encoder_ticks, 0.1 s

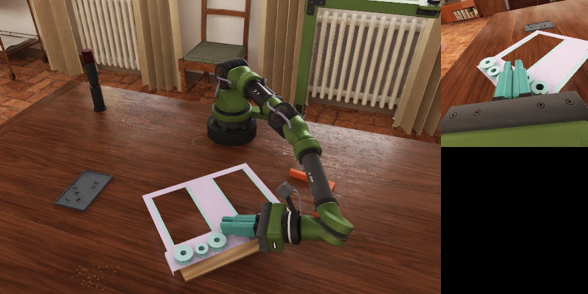R joints -49 86 -49 28 -71 136 -122, 504 167 871, 11 -97 -21, -99 -12 1, 5. Camera 1028 359 1478, -76 -30 -58, -35 93 -1
1490,3030,1485,2369,1235,3590,664,5

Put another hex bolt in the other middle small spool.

1491,3031,1491,2371,1241,3583,678,6
